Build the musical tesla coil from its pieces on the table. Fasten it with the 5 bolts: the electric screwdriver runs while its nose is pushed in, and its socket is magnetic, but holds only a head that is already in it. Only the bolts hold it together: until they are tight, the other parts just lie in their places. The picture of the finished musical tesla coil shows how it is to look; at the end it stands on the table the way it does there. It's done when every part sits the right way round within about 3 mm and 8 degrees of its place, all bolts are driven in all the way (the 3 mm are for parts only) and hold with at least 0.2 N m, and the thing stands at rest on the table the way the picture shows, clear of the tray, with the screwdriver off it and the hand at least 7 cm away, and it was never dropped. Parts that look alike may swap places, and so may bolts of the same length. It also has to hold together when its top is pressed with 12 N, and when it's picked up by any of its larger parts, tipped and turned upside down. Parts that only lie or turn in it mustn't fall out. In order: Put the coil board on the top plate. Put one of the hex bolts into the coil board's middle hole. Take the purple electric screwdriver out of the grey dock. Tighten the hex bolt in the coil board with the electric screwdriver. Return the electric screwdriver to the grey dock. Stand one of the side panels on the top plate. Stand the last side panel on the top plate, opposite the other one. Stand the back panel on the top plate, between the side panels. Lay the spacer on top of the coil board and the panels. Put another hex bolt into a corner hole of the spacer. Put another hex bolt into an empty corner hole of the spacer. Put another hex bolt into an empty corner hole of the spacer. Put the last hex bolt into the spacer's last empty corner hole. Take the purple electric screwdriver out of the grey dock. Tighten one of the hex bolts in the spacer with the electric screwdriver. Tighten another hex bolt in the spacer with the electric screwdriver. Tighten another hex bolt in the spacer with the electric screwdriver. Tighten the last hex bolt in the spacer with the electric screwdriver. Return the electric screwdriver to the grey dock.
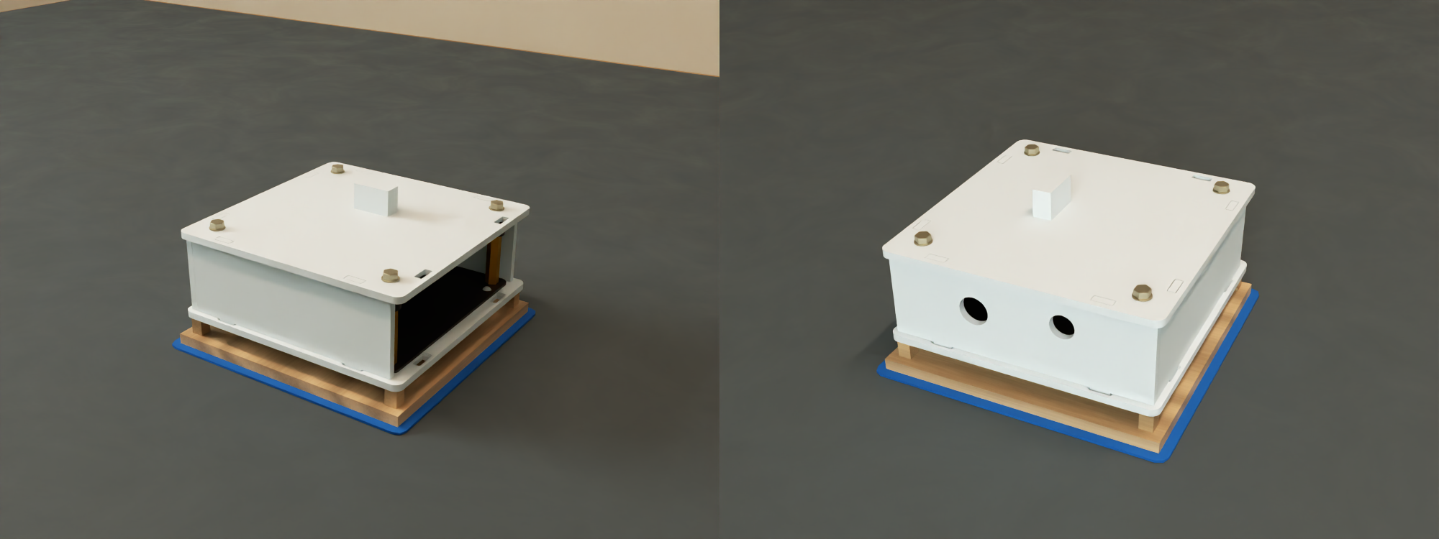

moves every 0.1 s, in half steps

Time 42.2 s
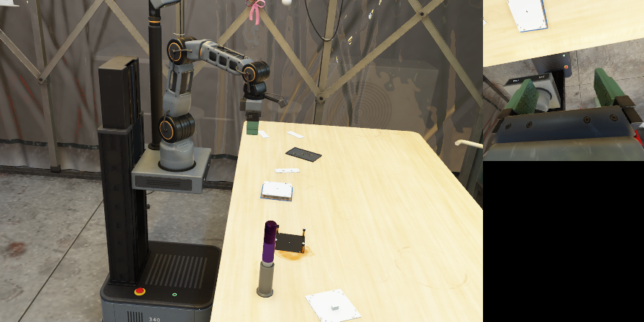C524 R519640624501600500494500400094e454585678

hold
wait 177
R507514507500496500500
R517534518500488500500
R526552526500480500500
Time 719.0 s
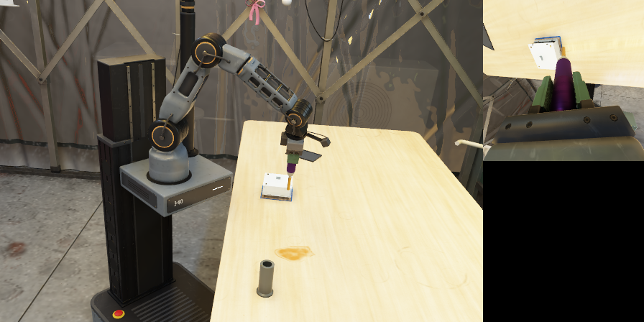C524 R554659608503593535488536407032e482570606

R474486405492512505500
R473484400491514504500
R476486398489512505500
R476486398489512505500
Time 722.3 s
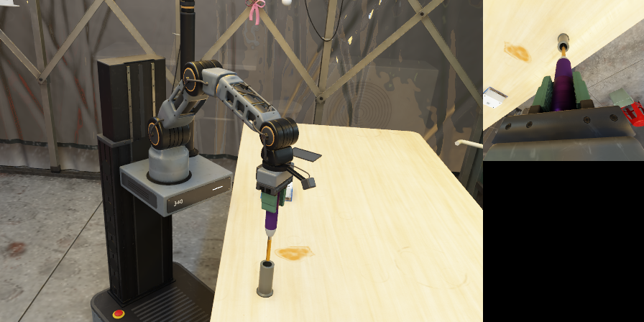C524 R530648503501600499445500417032e480583571

R498538501
R497548499
R498556501
R500558500
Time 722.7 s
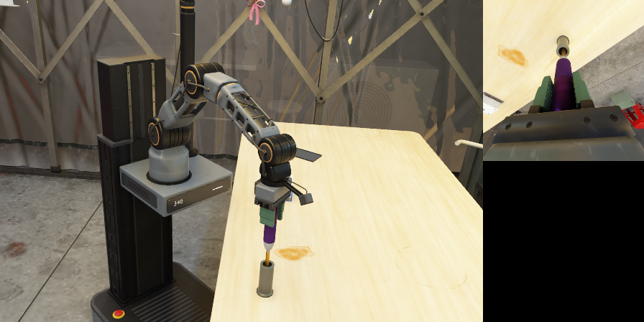C524 R530659504500600499445500417032e481585569

R502552499
R502542499
R501532502
R499520503499500498500
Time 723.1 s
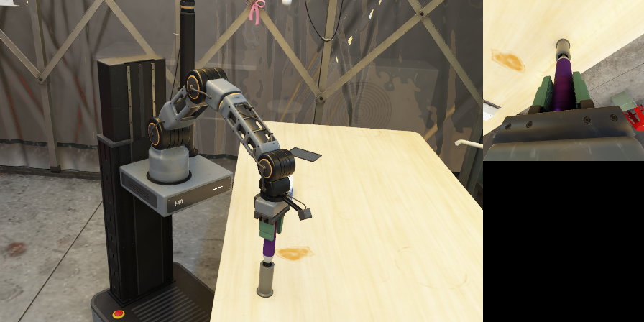C524 R530668503501600499445500417032e483587567

hold
hold
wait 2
R500498500
R500502500
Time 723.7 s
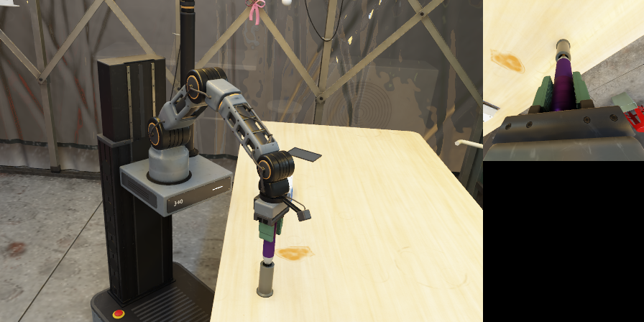C524 R530669504501600499444500417032e483587567

R500506500
R500508500
R500506500
R498506501
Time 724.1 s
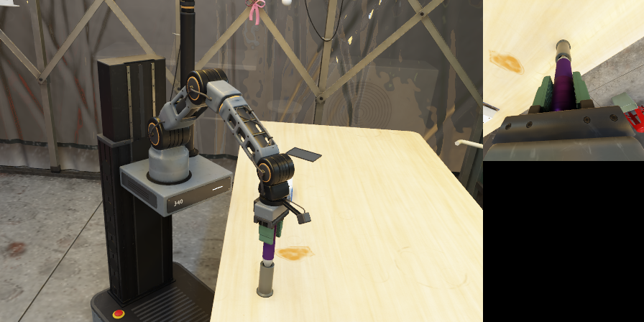C524 R530671503501600499444500417032e483588567

R498508501
R500508500
R500506500
R499506498
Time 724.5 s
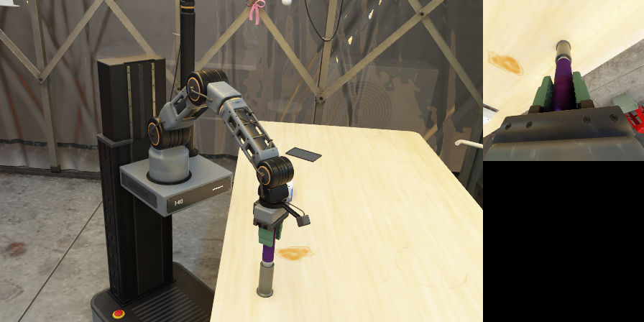C524 R530673504501600499444500417032e483588566

R499506498
R500498500
hold
hold
R499498498
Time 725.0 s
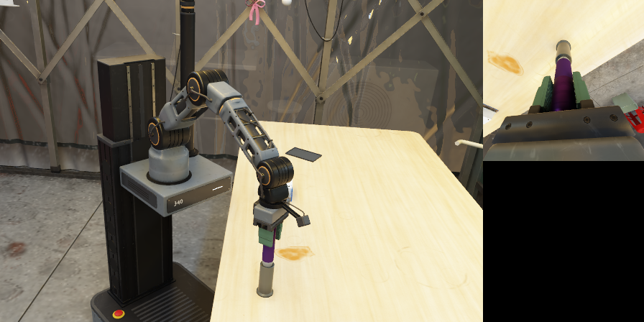C524 R530673504501600499444500417032e483589566

hold
hold
R499500498498500501524
hold
hold
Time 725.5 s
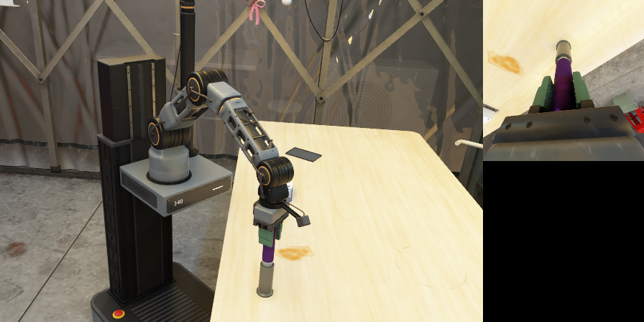C524 R530673504501600499445500417036e483589566

hold
hold
hold
R500498500
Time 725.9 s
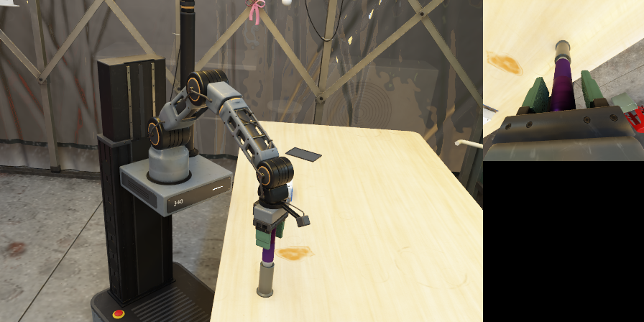C524 R530673503501600499444499417056e483589566

R500486500
R500470500
R498458501
R498452501
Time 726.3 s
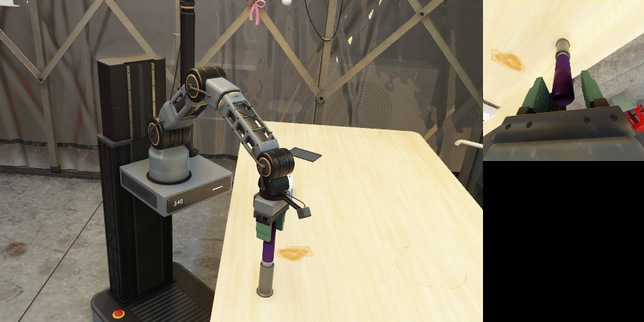C524 R530666504501600498445499417056e482587568

R500452500
R500456500
R500466500
R500476500
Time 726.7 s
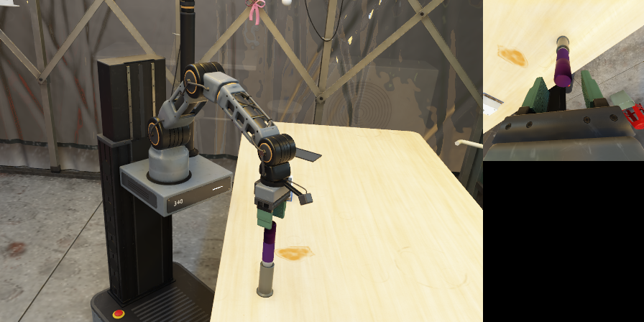C524 R530657504501600498445499417056e481584569

R500488500
hold
hold
hold
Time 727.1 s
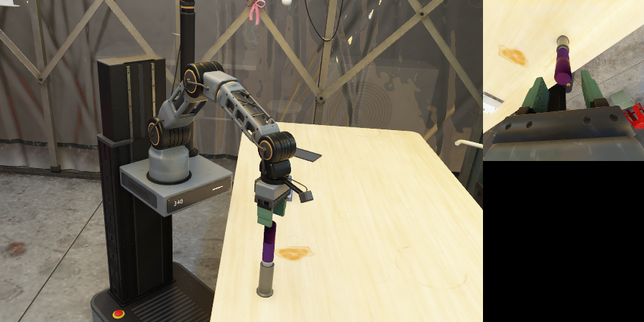C524 R530656504501600498445499417056e481584570

hold
hold
hold
hold
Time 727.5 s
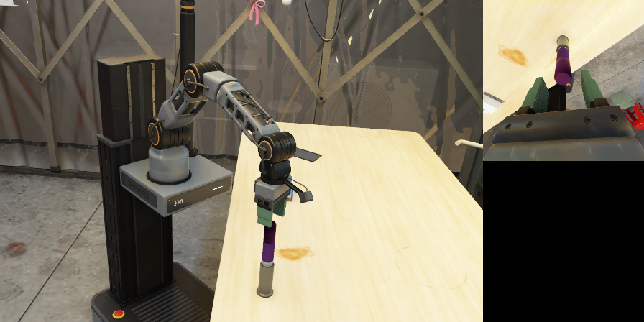C524 R530656504501600499445499417056e481584570

done
